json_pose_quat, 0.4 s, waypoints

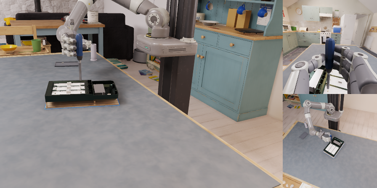R 567 208 229, -2 100 -4, 100 2 -1, 21, tips 0 -24 176, 30 20 178, 0 20 178, -30 21 177. Base. Camera 809 1403 490, -40 -84 -37, -91 41 5
{"arm": {"position": [0.567, 0.208, 0.229], "rotation": [0.498, -0.505, -0.513, -0.484], "gripper": 0.021, "thumb": [0.000, -0.024, 0.176], "index": [0.030, 0.020, 0.178], "middle": [0.000, 0.020, 0.178], "ring": [-0.030, 0.021, 0.177]}, "base": [0.000, 0.000, 0.000]}

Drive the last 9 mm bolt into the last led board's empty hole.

{"arm": {"position": [0.567, 0.208, 0.233], "rotation": [0.499, -0.504, -0.513, -0.485], "gripper": 0.006, "thumb": [0.000, -0.005, 0.169], "index": [0.030, 0.009, 0.174], "middle": [0.000, 0.005, 0.173], "ring": [-0.030, 0.010, 0.174]}}
